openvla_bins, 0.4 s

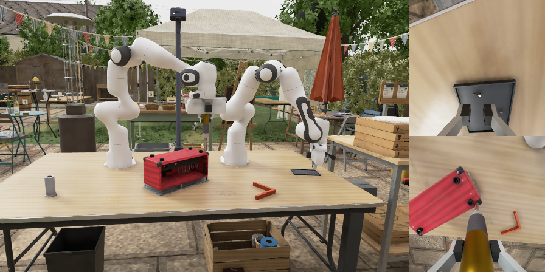R 8 -81 1419, -3 98 22, 97 -3 24, 34. L 646 177 1655, -9 98 20, -17 19 -97, 17. Camera 1281, 2 -98 -19

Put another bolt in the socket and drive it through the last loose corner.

127 131 129 128 128 128 76 128 128 128 128 128 128 55
